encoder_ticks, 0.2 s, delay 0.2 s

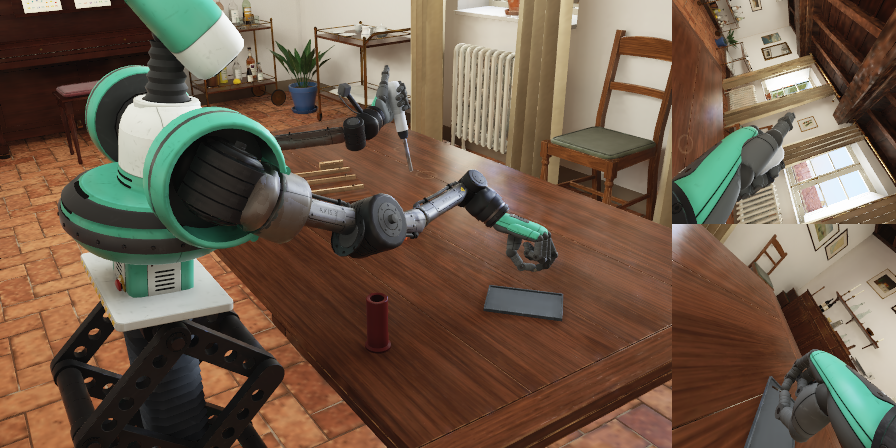R joints 64 -2 -36 37 -24 -84 68, 687 -216 46, -4 -35 -94, 68 -69 23, 0, tips 17 41 106, 19 53 107, 7 45 63, -10 43 56, -22 41 51. L joints 57 38 -50 80 130 48 27, 748 283 343, 86 -32 41, -38 -92 8, 0, tips 69 -94 79, 21 -34 76, 5 -28 65, -11 -27 61, -26 -30 66. Torso joints 234. Base. Camera -230 -1033 706, 44 79 -41, 86 -50 -4
2773,2031,1633,2471,1776,1096,2827,0,17,41,106,19,53,107,7,45,63,-10,43,56,-22,41,51,2699,2480,1477,2955,3525,2594,2353,0,69,-94,79,21,-34,76,5,-28,65,-11,-27,61,-26,-30,66,234,0,0,2048

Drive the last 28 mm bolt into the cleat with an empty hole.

2822,2009,1434,2420,1842,1093,2762,0,21,56,96,22,39,97,7,45,63,-10,43,57,-22,42,52,2719,2358,1486,2959,3554,2599,2389,0,64,-95,80,21,-34,70,5,-31,59,-11,-28,57,-27,-32,63,235,0,0,2048
